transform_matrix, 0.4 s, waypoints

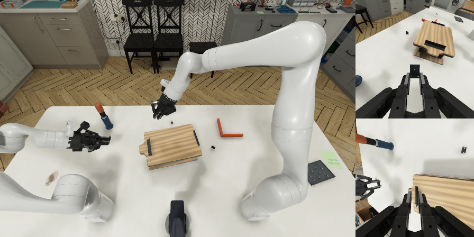R 428 90 984, -7 49 -87, 17 -85 -50, 14. L 328 353 913, 32 -74 -60, -86 -49 14, 19. Camera -84 -1 1581, 63 -1 -77, -1 -100 0
right matrix: 0.983 0.170 -0.065 0.428 0.180 -0.851 0.493 0.090 0.028 -0.497 -0.867 0.984; gripper: 0.014
left matrix: 0.396 -0.861 0.320 0.328 -0.469 -0.489 -0.735 0.353 0.789 0.141 -0.598 0.913; gripper: 0.019

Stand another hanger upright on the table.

right matrix: 0.983 0.170 -0.065 0.428 0.179 -0.851 0.494 0.090 0.028 -0.497 -0.867 0.984
left matrix: 0.176 -0.958 0.226 0.390 -0.501 -0.285 -0.817 0.218 0.847 0.031 -0.530 0.935; gripper: 0.000
